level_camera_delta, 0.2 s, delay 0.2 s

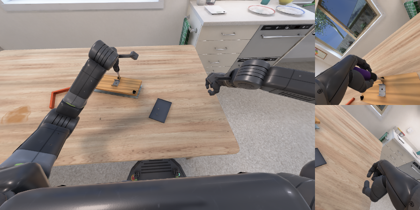R 260 417 351, 0 100 0, -6 0 100, 2, tips 18 34 107, 18 60 108, 7 43 74, -10 40 66, -21 39 60. L -220 364 480, -19 94 28, 21 31 -93, 22, tips 15 -26 124, 24 -62 125, 6 -65 125, -10 -43 56, -22 -42 51. Base. Head -3 53. Camera 560, 0 84 54, 100 0 0

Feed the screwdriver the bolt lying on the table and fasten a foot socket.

R500500500500500500501t500500500i499501500m500500499r500500500l500500501 L501482495502500500485t502476492i498511496m500511495r500500500l501501500
